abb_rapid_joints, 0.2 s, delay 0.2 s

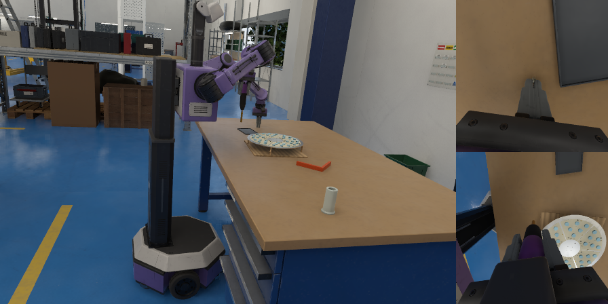R joints 127 0 81 89 -22 -94 15, 356 132 282, -4 9 -100, 99 12 -3, 35. L joints 118 32 16 74 -28 -57 94, 582 396 29, 3 6 -100, -94 34 -1, 2. Torso joints 687. Base. Camera -311 -1701 523, 30 91 -29, 95 -29 8
T_ROB_R: MoveAbsJ [126.6,-0.1,81.1,89.0,-22.0,-94.1,15.1], vmax, fine, tool0;
T_ROB_R: g_MoveTo 35.3;
T_ROB_L: MoveAbsJ [118.1,31.9,15.8,74.2,-28.1,-57.3,94.4], vmax, fine, tool0;
T_ROB_L: g_MoveTo 1.9;
Set_torso [686.6];
Set_base [0.0,0.0,0.0];

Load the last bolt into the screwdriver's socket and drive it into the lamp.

T_ROB_R: MoveAbsJ [126.8,-0.1,81.2,88.8,-21.7,-94.4,15.1], vmax, fine, tool0;
T_ROB_R: g_MoveTo 0.1;
T_ROB_L: MoveAbsJ [125.0,41.1,21.4,84.8,-16.1,-68.2,90.0], vmax, fine, tool0;
T_ROB_L: g_MoveTo 0.0;
Set_torso [685.3];
Set_base [-0.1,0.0,0.0];
